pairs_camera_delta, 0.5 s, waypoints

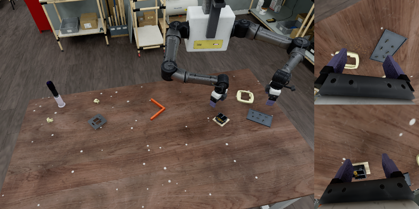R 391 -19 1321, 3 66 75, 76 -50 41, 74. L 716 -43 1287, 3 66 75, -33 72 -62, 94. Base. Camera 1824, -2 -66 -75

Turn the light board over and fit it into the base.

R: position x=-1 y=-1 z=+1 | L: position x=-1 y=+0 z=+1 | base forward=-129 left=-22 turn_left=+0.0
